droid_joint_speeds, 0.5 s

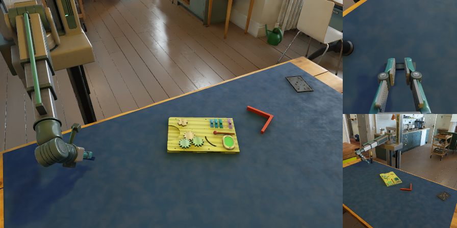R joints 4 77 115 113 20 -108 34, 609 36 87, -48 36 -80, 60 80 0, 17. Torso joints 693. Base. Camera 1319 58 872, -66 33 -67, 45 89 0

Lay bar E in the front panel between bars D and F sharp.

[0.00, 0.00, 0.000, 0.000, 0.00, 0.00, 0.00, 0.86, 0.000, 0.000, 0.279, 0.004]
